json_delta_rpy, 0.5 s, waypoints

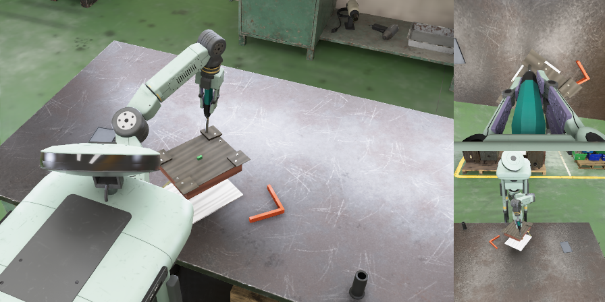R 800 60 332, -2 9 -100, 7 -99 -9, 27. Base. Camera -470 -560 1448, 67 29 -69, 39 -92 -1

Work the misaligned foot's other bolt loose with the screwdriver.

{"arm": {"position": {"x": -0.1, "y": 0.2, "z": 0.7}, "rotation": {"roll": 0.2, "pitch": -0.2, "yaw": 0.0}, "grip": 0.00}}
